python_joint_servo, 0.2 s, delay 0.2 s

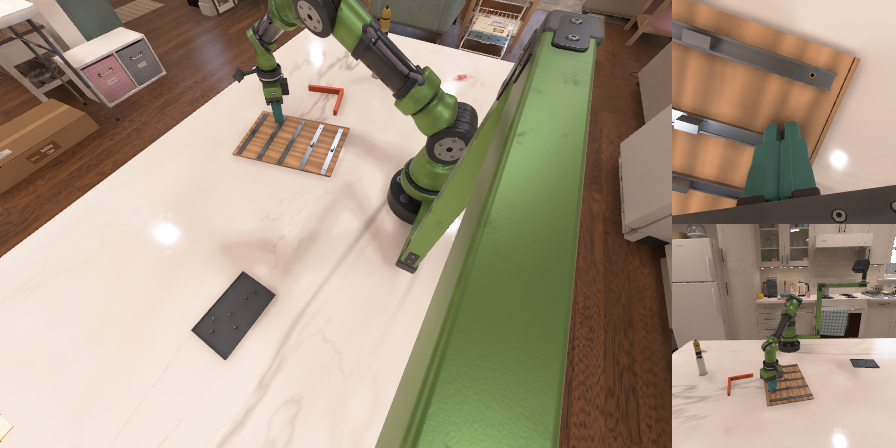R joints -10 52 -32 78 12 68 94, 511 -78 24, 1 1 -100, 64 -77 0, 5. Camera 12 442 530, 24 -44 -87, -88 -48 0
arm.servo_j([-0.182, 0.912, -0.555, 1.367, 0.209, 1.181, 1.635])
arm.gripper.move(0.005)

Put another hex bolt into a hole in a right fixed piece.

arm.servo_j([-0.258, 0.976, -0.717, 1.353, 0.343, 1.237, 2.171])
arm.gripper.move(0.002)
